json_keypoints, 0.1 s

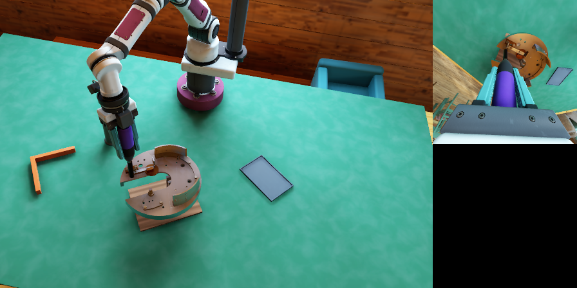R 480 -94 236, 13 16 -98, -77 63 0, 35. Camera 1067 175 1042, -63 -6 -77, -18 98 7
{"arm": {"points": [464.8, -112.9, 353.3, 501.7, -111.4, 235.9, 459.3, -76.9, 235.7]}}

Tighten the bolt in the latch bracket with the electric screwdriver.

{"arm": {"points": [463.5, -108.1, 367.2, 487.2, -95.6, 249.8, 471.7, -83.0, 249.7]}}
